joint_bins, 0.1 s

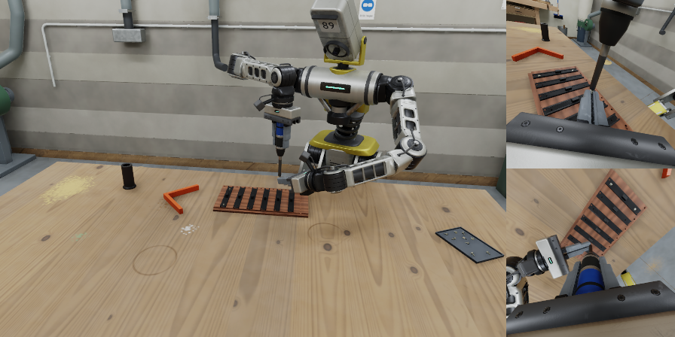R joints 107 16 -97 80 -74 91 78, 480 -40 218, 0 0 -100, -26 -97 0, 31. L joints 58 22 -68 64 -48 68 -88, 483 -28 90, -24 -92 -32, -97 26 0, 2. Torso joints 341. Base. Camera 1491 454 623, -79 -46 -40, -51 86 1

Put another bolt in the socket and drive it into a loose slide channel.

127 128 128 128 128 127 128 50 128 128 128 128 128 128 128 0 128 128 128 128
